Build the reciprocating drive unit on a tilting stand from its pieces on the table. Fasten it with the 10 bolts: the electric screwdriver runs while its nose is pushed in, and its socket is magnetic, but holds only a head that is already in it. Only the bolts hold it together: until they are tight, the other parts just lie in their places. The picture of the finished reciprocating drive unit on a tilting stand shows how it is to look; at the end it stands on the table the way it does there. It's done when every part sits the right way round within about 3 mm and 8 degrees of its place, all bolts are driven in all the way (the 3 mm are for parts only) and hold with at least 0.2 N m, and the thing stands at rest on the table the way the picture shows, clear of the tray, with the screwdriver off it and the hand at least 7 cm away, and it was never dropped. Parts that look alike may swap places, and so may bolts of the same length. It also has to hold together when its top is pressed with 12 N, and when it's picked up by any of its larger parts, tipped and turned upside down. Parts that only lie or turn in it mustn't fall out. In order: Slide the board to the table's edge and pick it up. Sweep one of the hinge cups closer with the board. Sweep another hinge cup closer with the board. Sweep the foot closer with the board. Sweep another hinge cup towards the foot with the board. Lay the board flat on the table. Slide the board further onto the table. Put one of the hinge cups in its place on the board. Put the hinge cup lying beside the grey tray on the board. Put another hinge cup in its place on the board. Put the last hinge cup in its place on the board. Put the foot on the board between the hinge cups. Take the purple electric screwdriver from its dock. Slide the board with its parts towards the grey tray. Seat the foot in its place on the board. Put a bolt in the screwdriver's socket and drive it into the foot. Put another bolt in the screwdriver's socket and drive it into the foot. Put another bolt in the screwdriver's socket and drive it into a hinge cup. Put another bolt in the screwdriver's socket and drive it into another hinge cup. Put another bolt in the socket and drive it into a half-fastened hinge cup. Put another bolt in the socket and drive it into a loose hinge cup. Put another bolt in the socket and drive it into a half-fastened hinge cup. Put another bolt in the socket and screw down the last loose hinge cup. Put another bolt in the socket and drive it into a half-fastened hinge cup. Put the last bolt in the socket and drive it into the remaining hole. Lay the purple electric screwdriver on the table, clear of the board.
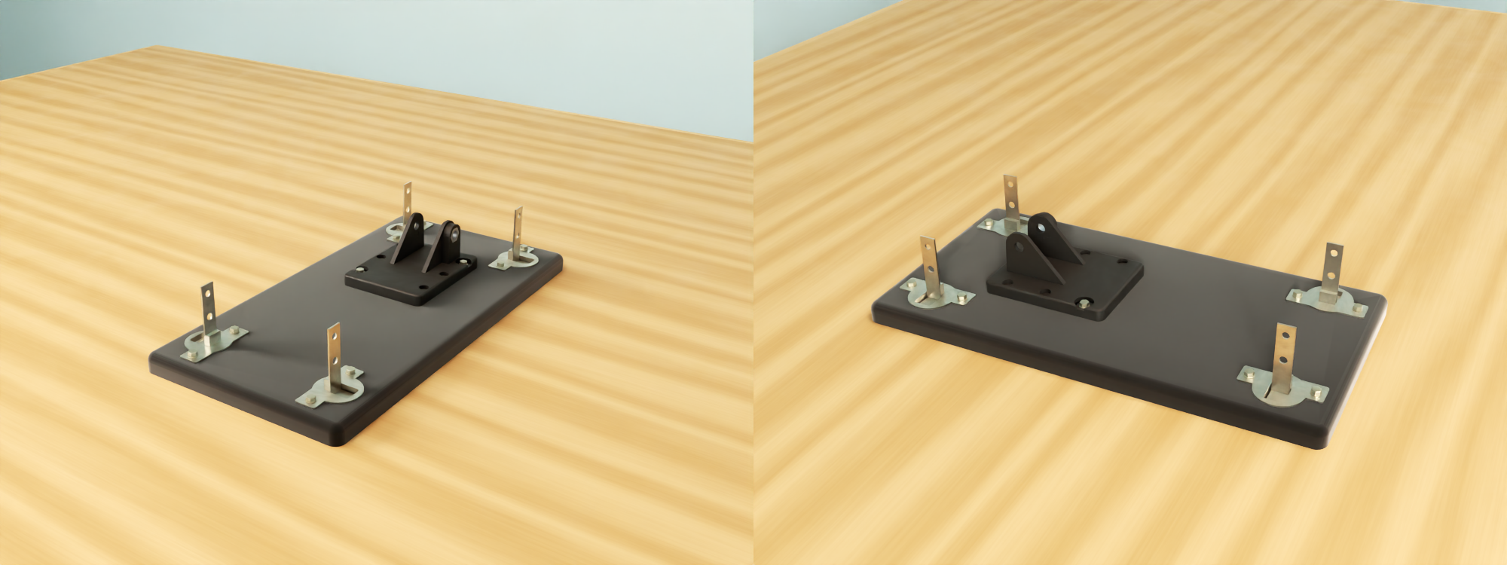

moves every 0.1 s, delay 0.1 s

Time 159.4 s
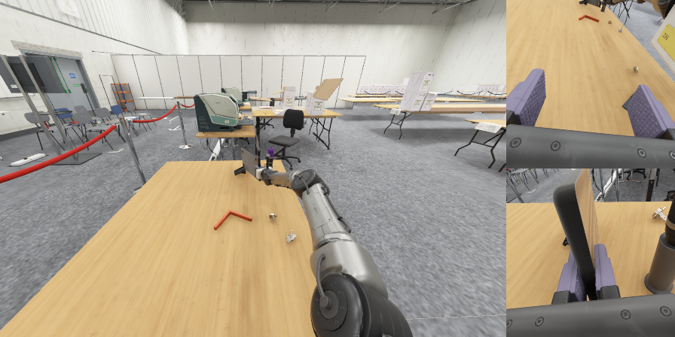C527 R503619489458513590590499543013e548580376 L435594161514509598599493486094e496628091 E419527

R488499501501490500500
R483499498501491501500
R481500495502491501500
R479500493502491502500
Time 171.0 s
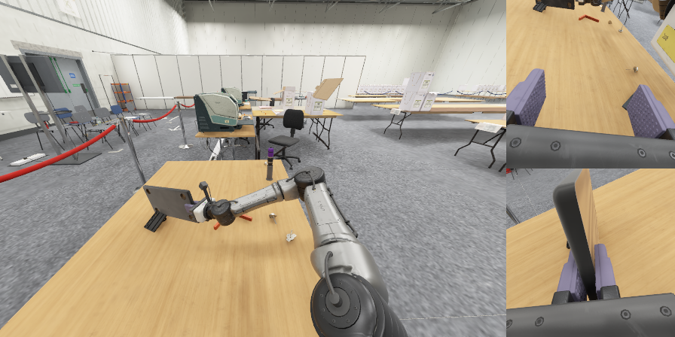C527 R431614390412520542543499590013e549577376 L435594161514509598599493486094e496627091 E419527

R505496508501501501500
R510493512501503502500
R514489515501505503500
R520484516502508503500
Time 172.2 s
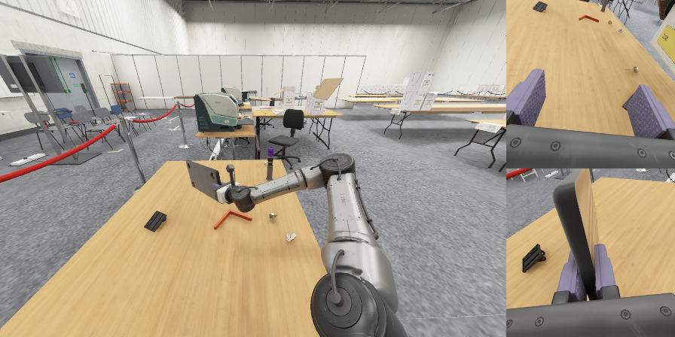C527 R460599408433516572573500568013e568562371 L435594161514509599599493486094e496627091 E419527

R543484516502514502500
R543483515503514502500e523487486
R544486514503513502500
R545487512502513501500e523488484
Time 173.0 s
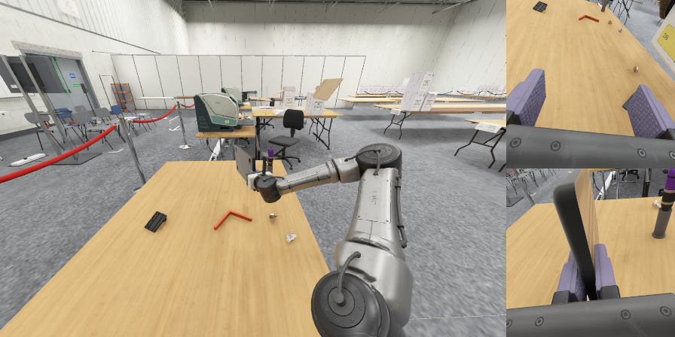C527 R499588419468514594595500533013e587550358 L435594161514509599599493486094e497627091 E419527

R547493502503512501500e521492480
R542494502503511501500
R536494502503509501500e514495485
R526495502502507501500
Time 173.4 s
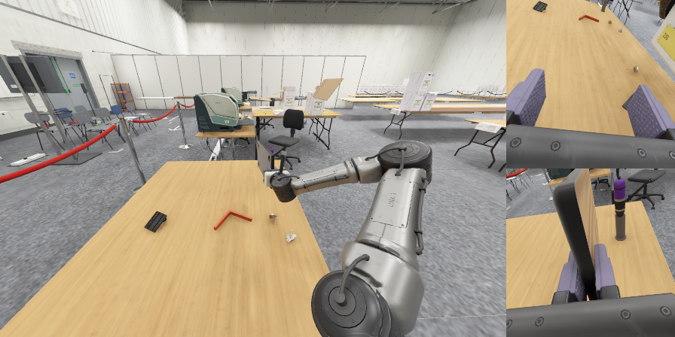C527 R521585420486511598599501514013e597544348 L435594161514509599599493486094e497627091 E419527

R516497502502504500500e507499493
R508498501
hold
hold
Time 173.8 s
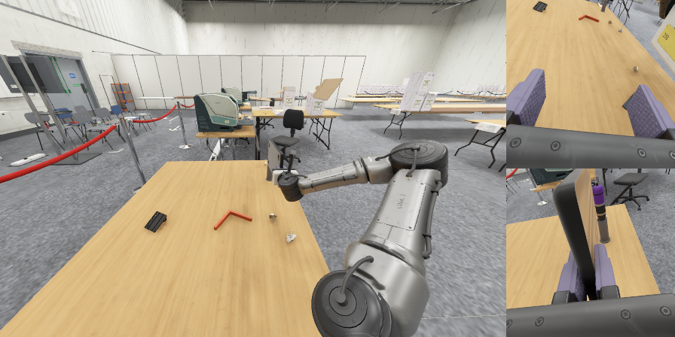C527 R527585420491511599600501509013e599544345 L435594161514509599599493486094e497627091 E419527

R499498501503500499500
hold
hold
hold
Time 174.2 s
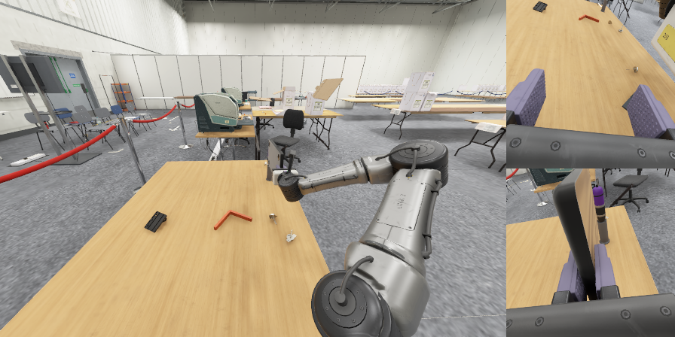C527 R527585420491510599600500509013e599544346 L435594161514509598599493486094e497627091 E419527

B499500500
B491498500
B476495500
B461493500
B452491500
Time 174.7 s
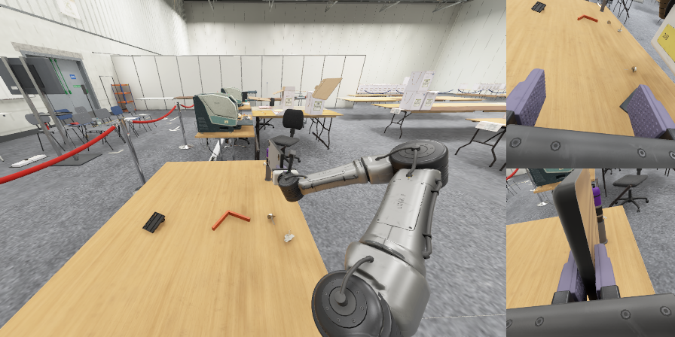C527 R533585419493510599600500507013e606545343 L437595161516509598599493485094e500628090 E419527

B451490500
L500500501 B457491500
B470494500
R496499500 B486498500
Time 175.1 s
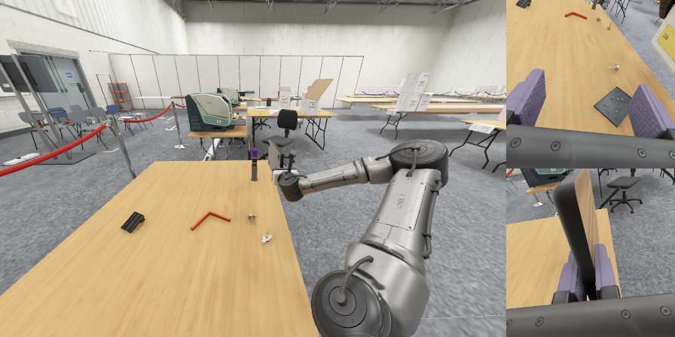C527 R532587422493510599600499508013e600547346 L437598163515509598599493485094e495630093 E419527

hold
hold
hold
hold
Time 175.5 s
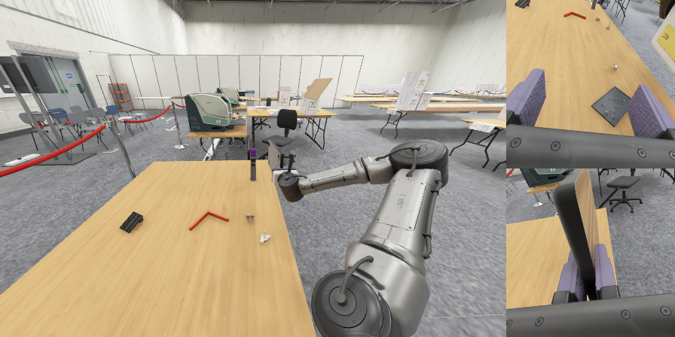C527 R532591420493510599600500507013e603550345 L436600162516509598599493485094e497633091 E419527

hold
hold
hold
hold
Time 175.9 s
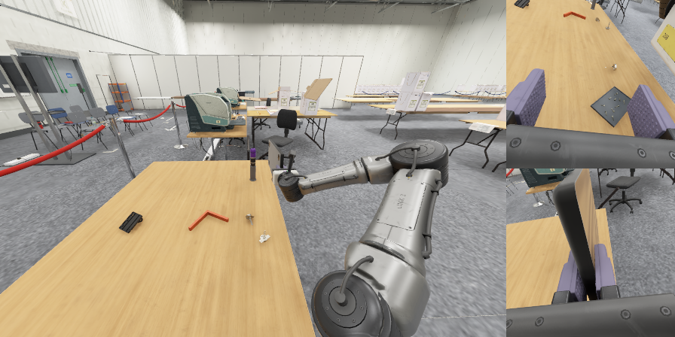C527 R532591420493510599600500507013e603550345 L436600162516509598599493485094e497633091 E419527

hold
hold
R500501500 L500502500
R500506500e500507500 L500507500e500507500
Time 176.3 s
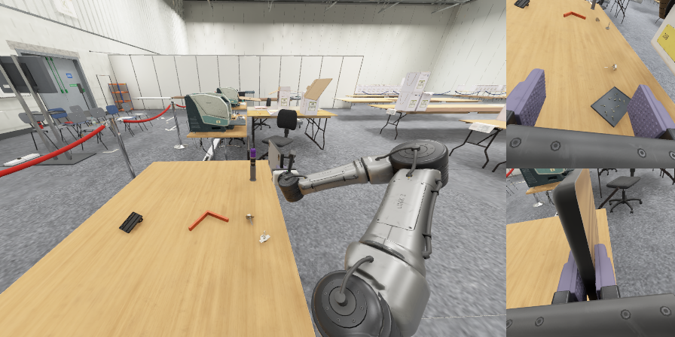C527 R532591420493510599600500507013e603550345 L436600162516509598599493485094e497633091 E419527

R500514501e500515500 L500515501e500515500
R500520501e501523499 L500522501e499523500
R500524501e501528499 L500526500e499527500
R500528500e501531499 L500529500e499530499
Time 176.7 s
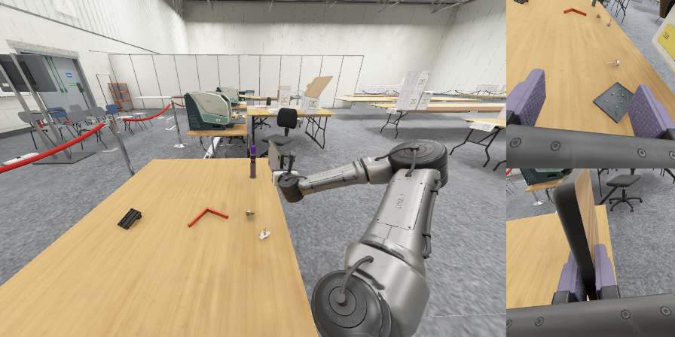C528 R527589418491510599600500509013e599546343 L435599158514509599599493486094e498630088 E419527

R500528500e500531499 L500529501e499530498
R499525500e499529498 L500527501e498529497
R499520501e499524497 L500522500e497524496
R499513501e499517496 L500515500e497518495
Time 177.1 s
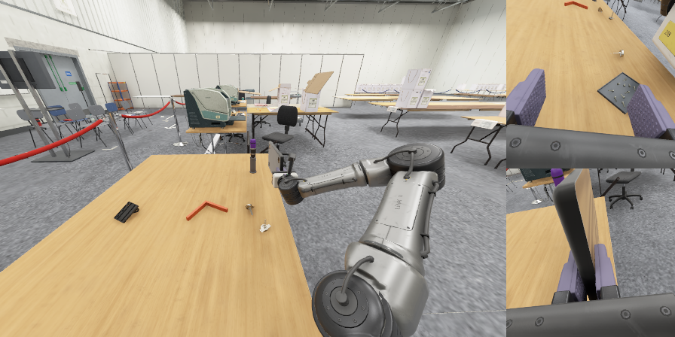C528 R531594416492511599600500508013e602552342 L435604157516509598599493485094e497636088 E419527

R500505501
hold
hold
hold
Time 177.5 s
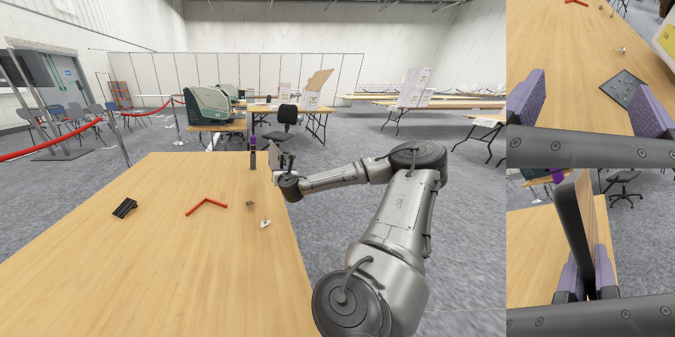C527 R533587414492510599600500508013e604545339 L438596155515509598599493485094e500629085 E419527

hold
hold
E501494
E503483
E504475
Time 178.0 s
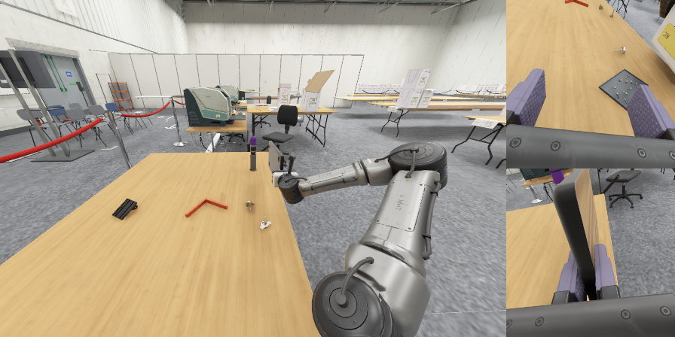C527 R528588418492510599600500508013e599546343 L433597159515509598599493485094e495630089 E419526

E503479
hold
hold
hold
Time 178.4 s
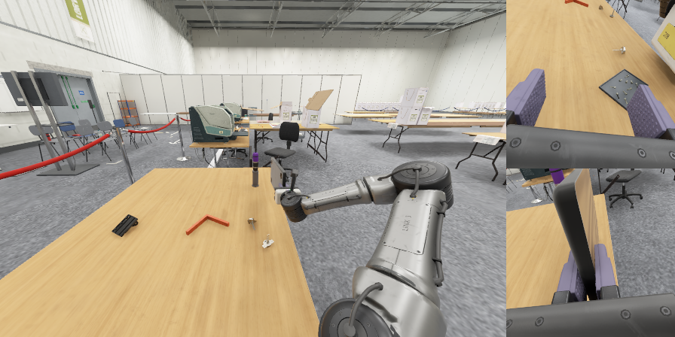C522 R531590417494510599600500506013e601548341 L432599160517509598598493484094e493632089 E420522

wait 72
R500499502
R499500506
R498502513
R497504521
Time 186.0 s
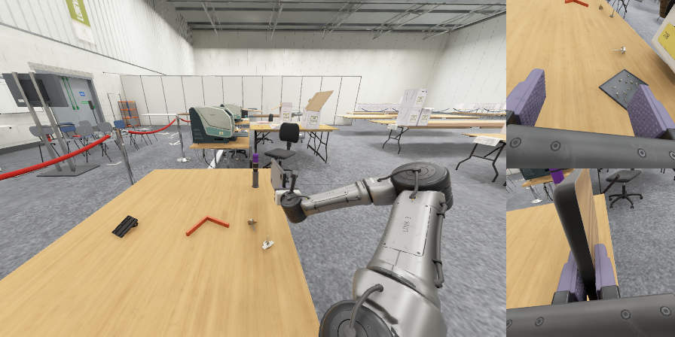C522 R531590419494510599600500506013e600549342 L432599160517509598598493484094e493632089 E420522

R496505527503500500500
R496506532
R495507534503500500500
R495508534503500500500e487515516
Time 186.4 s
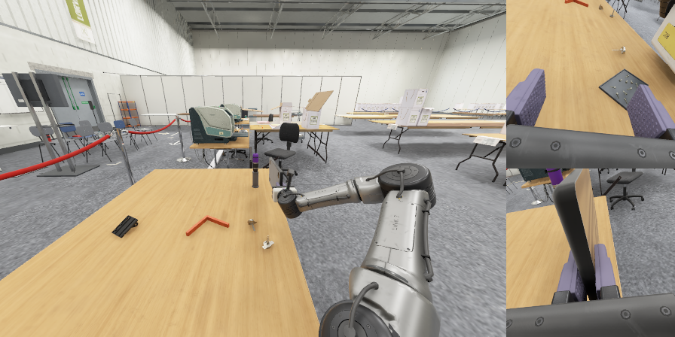C522 R529593431494509599600500506013e595553349 L432599160517509598598493484094e493632089 E420522

R494509534
R494509535503500500500
R494508536
R495508536503500501500
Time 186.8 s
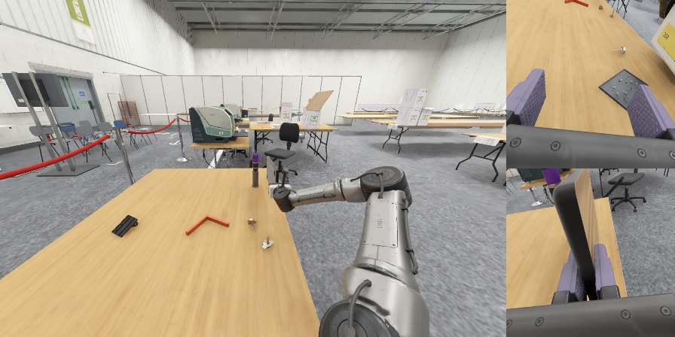C522 R527597444493508599600499507013e589557354 L432599160517509598598493484094e492632089 E420522

R495508535503500501500
R495507535503500500500
R494507534
R494507533503500500500
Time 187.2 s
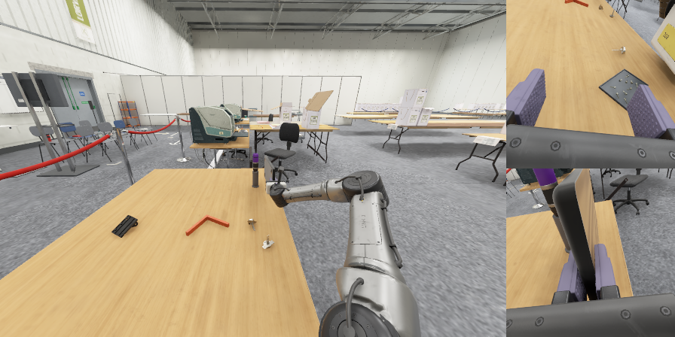C522 R524601461492506600600499508013e578565363 L432599160517509598598493484094e492632089 E420522

R495506530
R497504526
R498502523
R498502521
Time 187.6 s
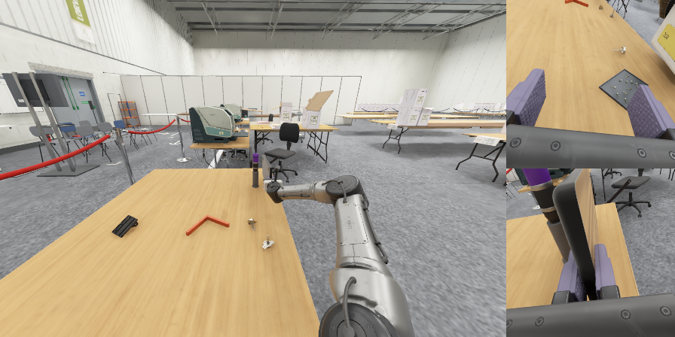C522 R522604472492506600600499508013e572569366 L432599160517509598598493484094e493632089 E420522

R498501521
R498501521
R499501520
R499501520
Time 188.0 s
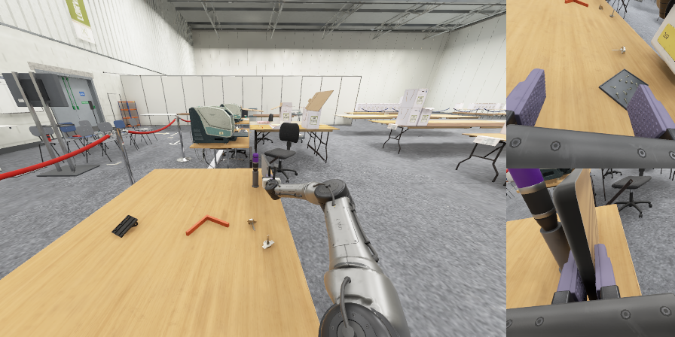C522 R521605483492506600600499508013e562576370 L432599160517509598598493484094e492632089 E420522

R499500520
R499500518
R499500516
R498501514
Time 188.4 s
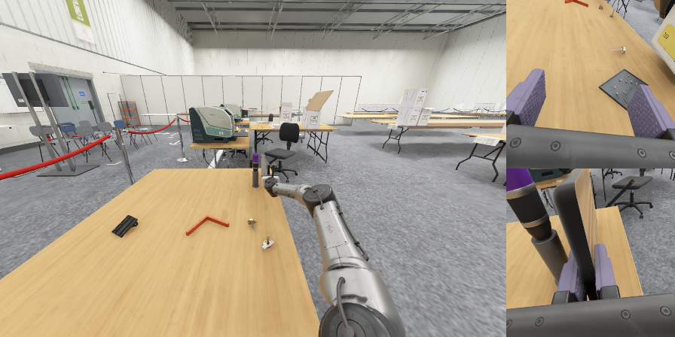C522 R521607491492506600600499508013e553582372 L432599160517509598598493484094e492632089 E420522

R498501511
R498500509
R499499509
R499499508
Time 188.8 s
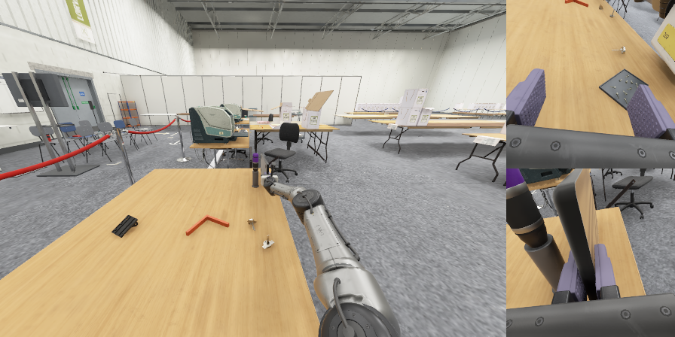C522 R520608495492506600600499508013e545587373 L432599160517509598598493484094e493632089 E420522

R499498506
R499498504
R499498503
hold
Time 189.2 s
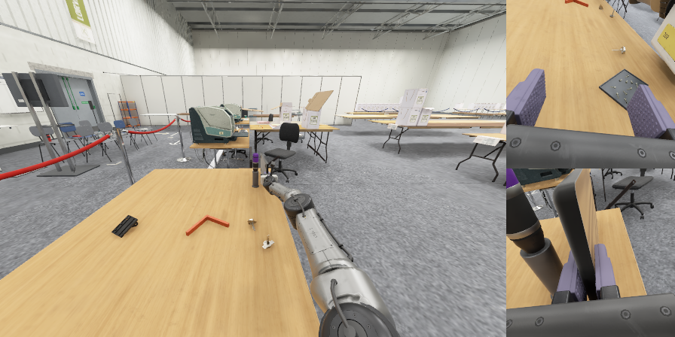C522 R520608497492506600600499508013e541590373 L432599160517509598598493484094e493632089 E420522

hold
hold
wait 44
R499499500
R498500500
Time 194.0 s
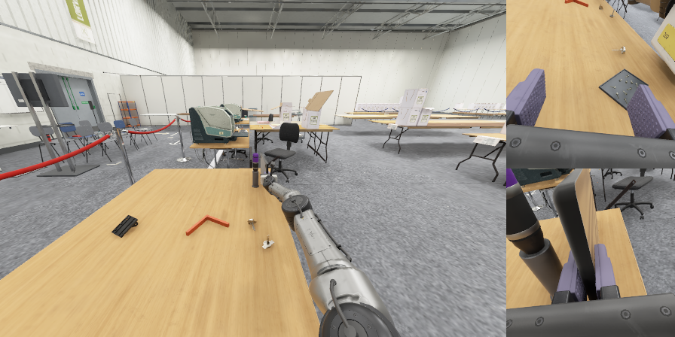C522 R520608498492506600600499508013e539591373 L432599160517509598598493484094e492632089 E420522

R497500500
R496500500
R495499500502499500500
R494499499
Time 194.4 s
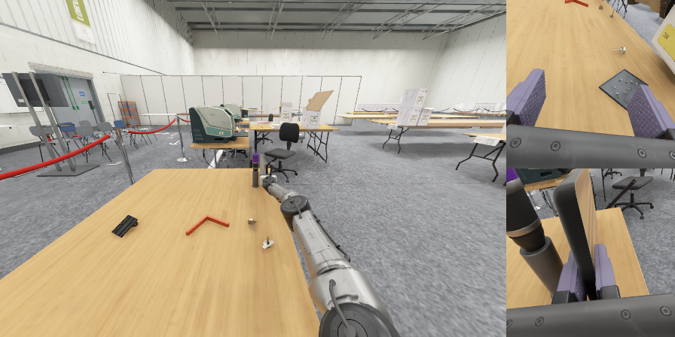C522 R519609498493505600600499507013e538592373 L432599160517509598598493484094e493632089 E420522

R496498499
R497498500501499501500
hold
hold
